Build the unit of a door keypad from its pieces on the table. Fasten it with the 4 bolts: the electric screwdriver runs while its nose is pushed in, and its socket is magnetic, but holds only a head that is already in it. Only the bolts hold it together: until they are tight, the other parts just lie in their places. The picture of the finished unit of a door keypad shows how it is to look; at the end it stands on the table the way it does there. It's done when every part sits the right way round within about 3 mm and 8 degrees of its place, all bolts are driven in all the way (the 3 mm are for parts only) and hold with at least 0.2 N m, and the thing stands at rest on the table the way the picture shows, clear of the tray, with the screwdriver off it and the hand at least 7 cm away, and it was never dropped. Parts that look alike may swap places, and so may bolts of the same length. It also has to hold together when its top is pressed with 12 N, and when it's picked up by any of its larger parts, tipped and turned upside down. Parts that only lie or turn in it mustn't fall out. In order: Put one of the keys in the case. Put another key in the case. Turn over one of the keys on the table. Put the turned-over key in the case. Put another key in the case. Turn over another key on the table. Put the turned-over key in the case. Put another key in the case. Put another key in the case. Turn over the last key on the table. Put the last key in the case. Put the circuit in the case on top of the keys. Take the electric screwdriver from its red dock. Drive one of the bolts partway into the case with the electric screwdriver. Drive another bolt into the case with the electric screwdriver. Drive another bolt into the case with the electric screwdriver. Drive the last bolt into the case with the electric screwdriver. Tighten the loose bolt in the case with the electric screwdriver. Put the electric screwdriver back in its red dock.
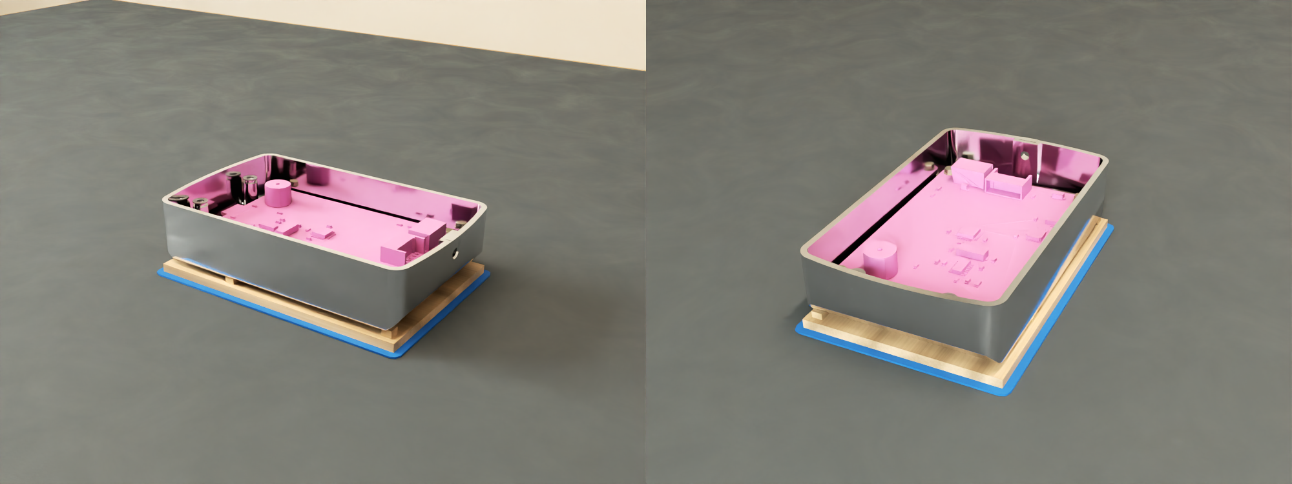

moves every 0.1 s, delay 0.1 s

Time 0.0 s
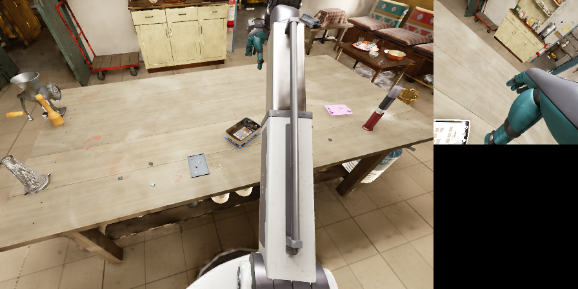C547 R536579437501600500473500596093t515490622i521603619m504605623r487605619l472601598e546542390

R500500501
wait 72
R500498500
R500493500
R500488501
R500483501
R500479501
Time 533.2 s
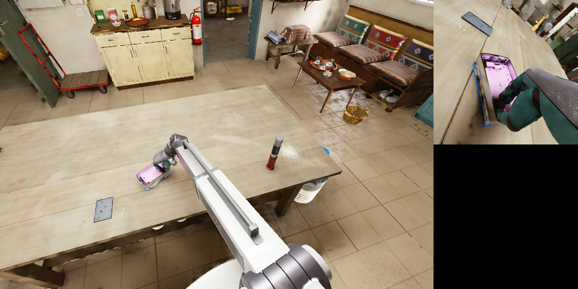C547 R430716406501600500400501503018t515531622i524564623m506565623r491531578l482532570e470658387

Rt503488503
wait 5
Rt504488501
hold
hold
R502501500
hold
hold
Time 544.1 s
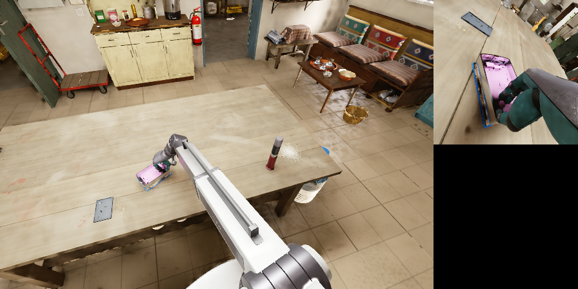C547 R430716406501600500400501503019t515531622i524564623m506565623r491531578l482532570e470658387

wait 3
R501499501
hold
R501497500
R501496500t501499501
R501493500
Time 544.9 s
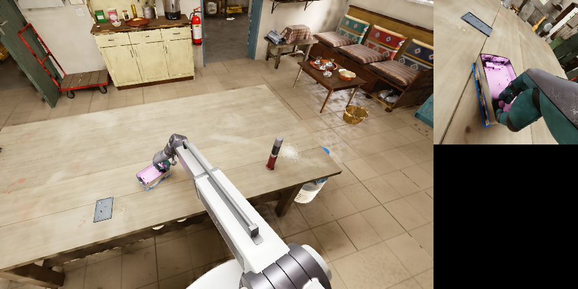C547 R430715406501600500400501503019t515530622i524564623m506565623r491531578l482532570e470658387

R500491501t501499501i500501500
R497488503t499500500
R493486505t499500499m500501499
R485487510t499499499i500502500m500502500
R476490516t500500499i500501500m500501500
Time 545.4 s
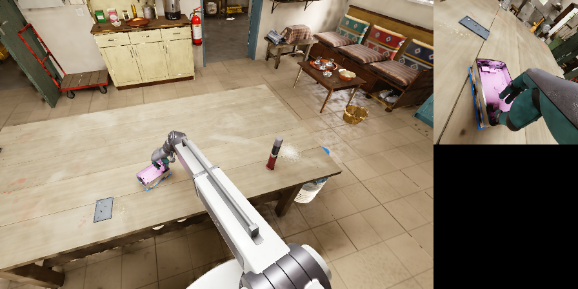C547 R428710407501600500400501503020t515529623i524565623m506565623r491531578l482532570e469654388

R468496521t500497500i500504500m500504500
R465499522t500498500i500501500m500502500
R472500518t500496500i500503500m500503500
R482500512m500502500
R492499505
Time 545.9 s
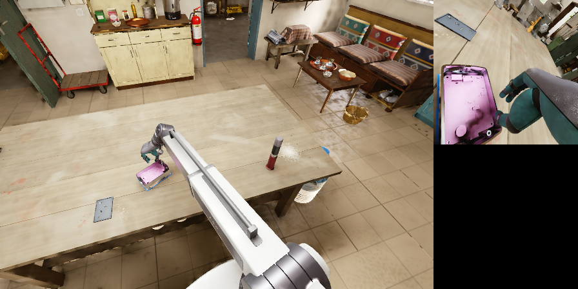C547 R412708416501600500400501503028t515526622i524569623m506569623r491531578l482532570e453652399

R498499502
hold
hold
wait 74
Rt500496501i500506500m500503500r500500501
Rt499485503i499517500m500512502r499503515l499501507
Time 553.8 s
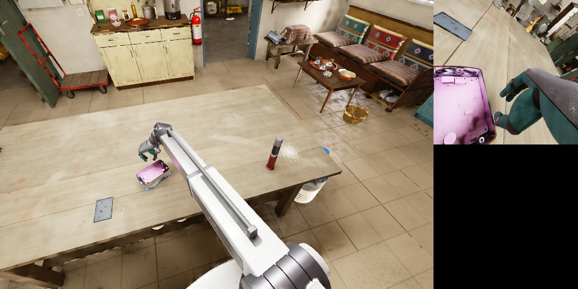C547 R411708417501600500400501503032t515524622i524571623m506571623r491531579l482532570e453652399

Rt500476502i498527498m499524502r497527537l496515526
Rt500474500i497526496m498528500r497554540l491543533
Rt500479498m498522498r498565523l489559521
Rr499546505l494547504
Rr500524497l499525495
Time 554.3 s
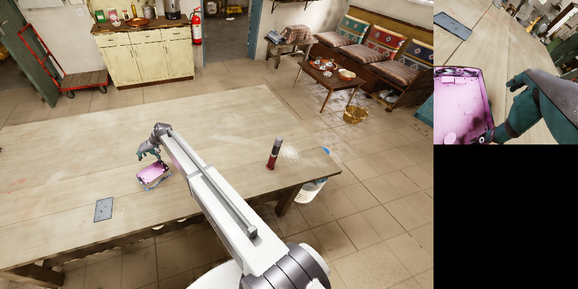C547 R411708417501600500400501503093t515492623i521603619m504604623r488597622l471589604e452652399

Rl501512495
Rl500507496
hold
Rt501502500i500499501m500499500r500499500l500501500
Rt501504500r500498500
R503499501t501513502i500494502m500497501r500495500l500497502
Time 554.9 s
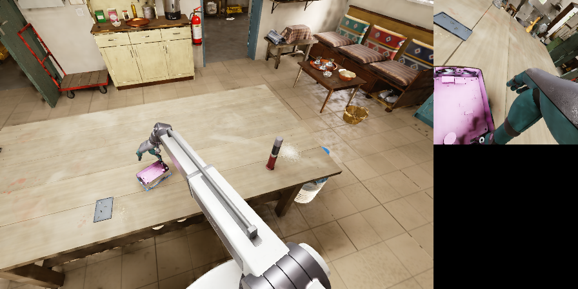C547 R411708417501600500400501503093t515491623i521602619m504604623r488604620l472601599e452652399

R511497501499501497500t501525502i500488503m500493501
R520495502499503494500t501530500i500485503m500490501
R531493503500505490500t501531496i500484502m500489500
R541491503500507487500t499484498i500506499m500500499r500498500l500498501
R548490504500509485500t499472499i500512498m500505499r499500500l501500500
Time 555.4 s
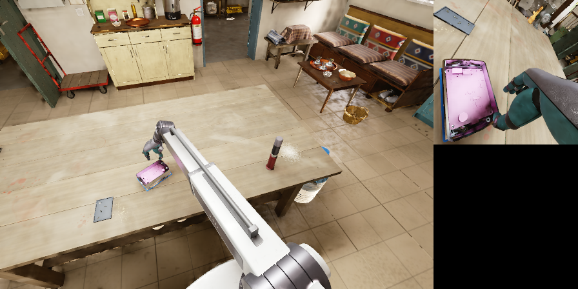C547 R421705418511599500401511508047t516527622i521584623m504593624r488600620l472598600e456649398

R550491505500510484500i500512498
R549492505500511484500r500501500l500501500
R549492505500512484500
R548491505500512484500
R546492505501512484500
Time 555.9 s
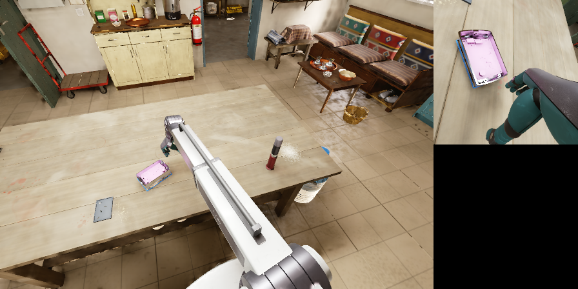C547 R447701420537593495411537527087t515496622i521598621m504599623r487600620l472598601e466641396

R545494504501512484500
R545496503501512485500
R545496504502513485500
R544496504503513485500
R543495504503513485500
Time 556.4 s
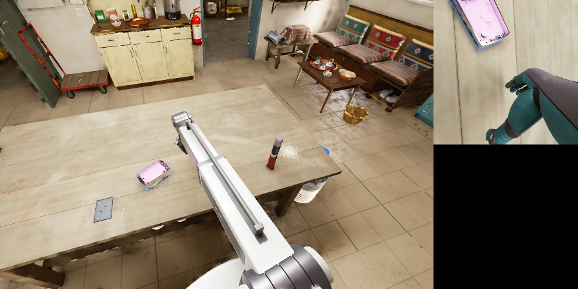C547 R471697421558580486432557547087t515496622i521598621m504599623r488600620l472598601e474638396

R542495504503513485500
R541495504503513485500
R541496505503513485500
R541497505503513486500
R541498505503513486500
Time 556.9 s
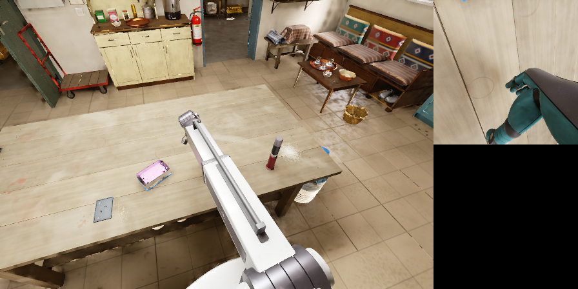C547 R496694423572563473465568565087t515496622i521598621m504599623r488600620l472598601e482639398

R540498505504513485500
R539497506504512485500
R538498505504512486500
R539499504505512486500
R540500504505512485500
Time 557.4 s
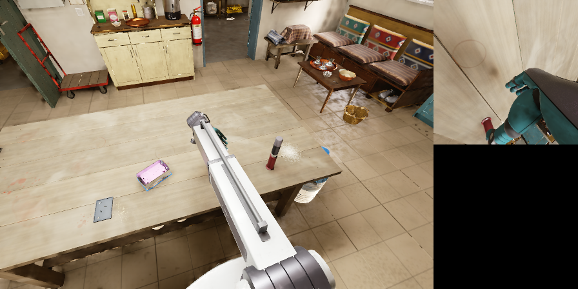C547 R514692424578549461495568573087t515496622i521598621m504599623r488600620l472598601e487642402

R539500504505512485500
R539500504506512485500
R539501504506512485500
R538502504506511485500
R538501504505511485500
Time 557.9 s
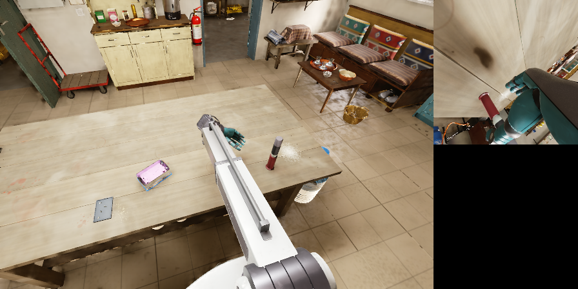C547 R535692425578533447528557577087t515496622i521598621m504599623r488600620l472598601e496650407

R539501504506510485500
R540502505506510485500
R539501505506510485500
R539501505506510484500
R537501504506509485500
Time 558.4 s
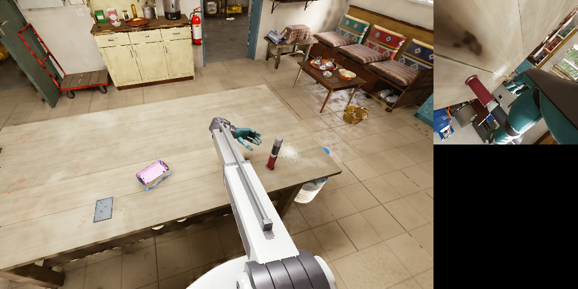C547 R554692427574519435556537574087t515496622i521598621m504599623r488600620l472598601e507660414

R533502503506507486500
R526502502504505489500
R517503502503504492500
R509502502
hold
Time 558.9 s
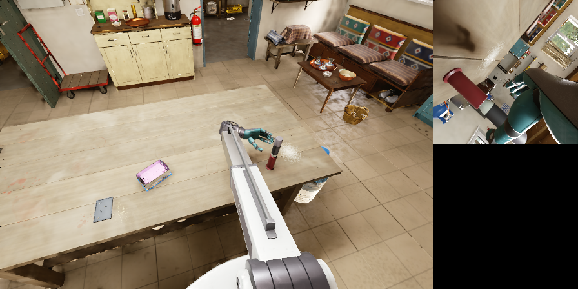C547 R568692428568511428570518569087t515496622i521598621m504599623r488600620l472598601e518670420

hold
R500500500
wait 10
R502500499
R507500494
R513500487
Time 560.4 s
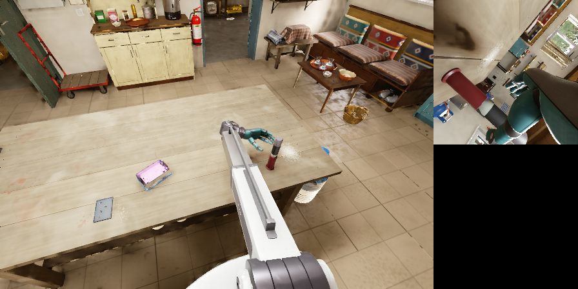C547 R568692427569511428570518569087t515496622i521598621m504599623r488600620l472598601e519670420

R521501479
R525502476
R524502477
R519500481
R515499486
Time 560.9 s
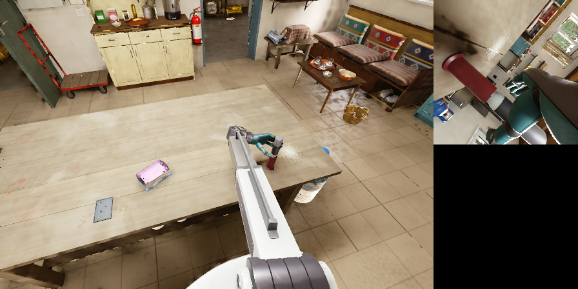C547 R579693416569511428570518569087t515496622i521598621m504599623r488600620l472598601e529670408

R512499488
R512500489
R512500489
R511500490
R509500491
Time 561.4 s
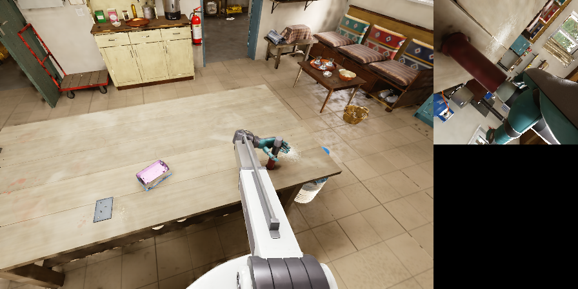C547 R586693410569511428570518569087t515496622i521598621m504599623r488600620l472598601e533670403

R506500494
R504500496
hold
hold
hold
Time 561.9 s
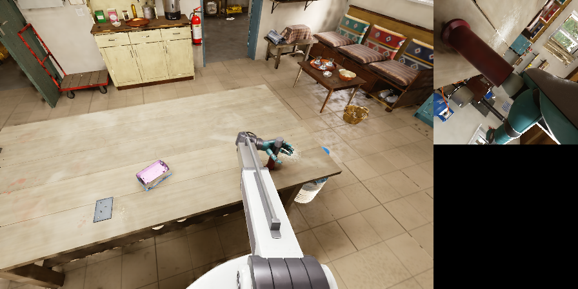C547 R589693407569511428570518569087t515496622i521598621m504599623r488600620l472598601e536670400

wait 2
Rt500501500i500497501
Rt505514501i501477501m500489500r500496500l500499500
Rt512536499i500449488m500460491r500475500l501487505
Rt516552490i498443464m501442472r501446484l504459502
Rt511546485i497461457m501448459r503437459l507439481
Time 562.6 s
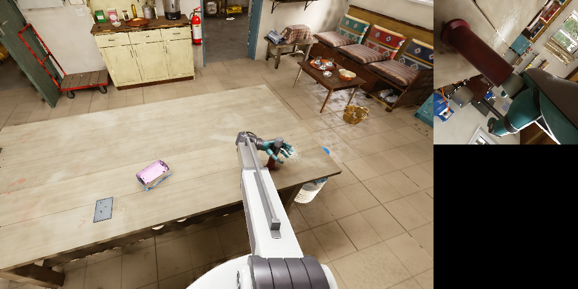C547 R589693407569511428570518569029t524520623i522558617m504570619r487583620l472589604e536670400

Rt505532484m501471463r505456452l509449462
Rt503515491i500496483m500490481r503483471l505473466
Rt502514491i500496487m500497491l502494481
Rt501513491r500499495l502497487
Rt499514490i500496489m500499495r500498494l503497486
